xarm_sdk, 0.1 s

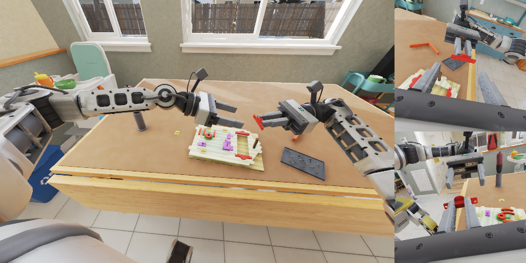R 486 -53 213, -44 89 -10, 90 44 4, 17. L 464 29 225, 31 -91 -28, -94 -33 4, 72. Base. Head 20 42. Camera 119 28 456, 70 25 -67, 34 -94 0
right.set_servo_cartesian([486.1, -53.2, 212.8, 159.8, -84.0, 136.3])
right.set_gripper_position(130)
left.set_servo_cartesian([463.9, 29.5, 225.2, 171.9, -73.5, -62.9])
left.set_gripper_position(559)
base.move(0.0, 0.0, 0.0)
head.move(19.6, 41.9)

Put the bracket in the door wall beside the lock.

right.set_servo_cartesian([486.1, -49.2, 190.7, 148.4, -66.1, 151.9])
right.set_gripper_position(0)
left.set_servo_cartesian([459.1, 72.8, 214.3, 185.0, -56.9, -78.0])
base.move(0.0, 0.1, 0.0)
